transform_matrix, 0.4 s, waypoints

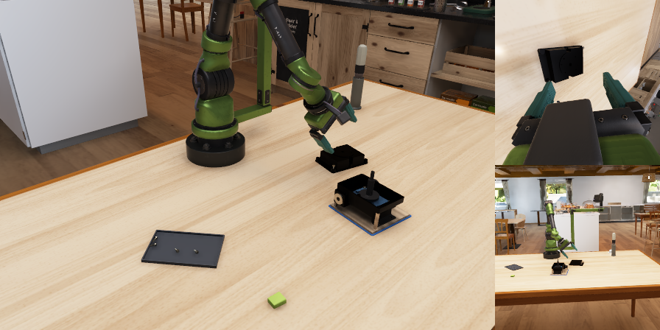R 284 191 105, 5 63 -77, 4 77 64, 94. Camera 875 -647 553, -66 58 -48, 66 75 0
matrix: -0.998 0.040 0.053 0.284 0.065 0.771 0.633 0.191 -0.015 0.635 -0.772 0.105; gripper: 0.094

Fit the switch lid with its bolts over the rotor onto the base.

matrix: -0.874 0.480 0.074 0.281 0.425 0.682 0.595 0.201 0.236 0.552 -0.800 0.104
